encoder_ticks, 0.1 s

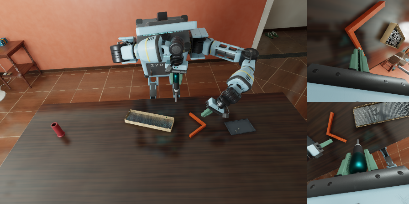R joints 147 2 -87 81 -67 98 97, 460 59 282, 1 0 -100, -27 -96 0, 34. L joints 122 57 -102 95 -55 61 20, 520 223 58, -8 -61 -79, -6 -79 61, 2. Torso joints 324. Base. Camera 1240 -22 887, -72 -5 -69, 0 100 -8
3721,2075,1064,2965,1286,3164,3147,34,3433,2695,893,3134,1423,2748,2280,2,324,0,0,2048

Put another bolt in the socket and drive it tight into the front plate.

3708,2077,1056,2973,1280,3153,3148,20,3373,2682,939,3137,1441,2735,2069,0,332,0,0,2048
